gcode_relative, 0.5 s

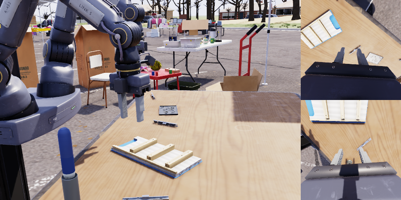R 509 -216 969, 1 2 -100, 90 -43 0, 50. L 422 171 1032, -1 0 -100, -44 90 0, 38. Base. Camera 738 -965 1231, -22 94 -27, 98 22 -4

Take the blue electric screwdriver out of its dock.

T1 G91 G1 X-39.1 Y-57.9 Z72.7 A-0.8 B0.1 C25.0 S64.5
